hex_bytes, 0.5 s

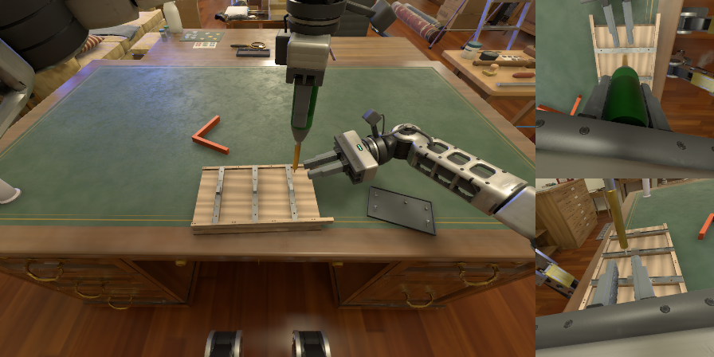R 95 361 330, -96 20 -20, -21 -3 98, 19. L 57 213 326, 0 100 0, -20 0 -98, 37. Base. Head 0 50. Camera 465, 0 77 64, 100 0 0

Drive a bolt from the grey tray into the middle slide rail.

7317936119C24E75EEE0778C61D942800800800FFF800800800800800
